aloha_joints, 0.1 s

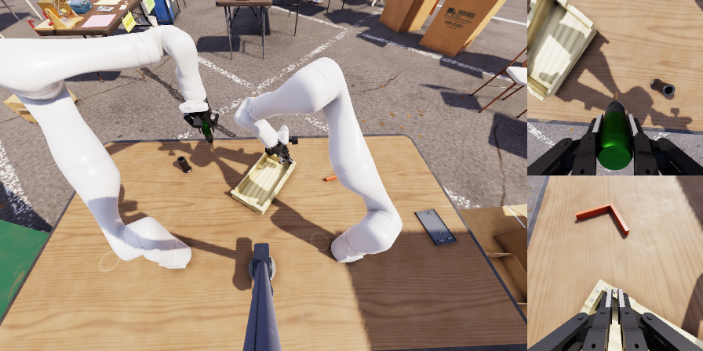R joints 43 47 1 84 23 78 33, 445 -139 876, -6 -57 -82, -100 8 1, 6. L joints -25 40 -72 85 38 83 127, 500 213 1027, 0 0 -100, -8 100 0, 32. Camera -90 -2 1573, 54 -2 -84, -3 -100 0
[-0.435, 0.702, -1.265, 1.482, 0.663, 1.443, 2.216, 0.38, 0.743, 0.815, 0.011, 1.466, 0.396, 1.354, 0.572, 0.07]

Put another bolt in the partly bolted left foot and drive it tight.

[-0.435, 0.701, -1.266, 1.480, 0.662, 1.445, 2.216, 0.00, 0.740, 0.825, 0.011, 1.470, 0.397, 1.337, 0.569, 0.07]
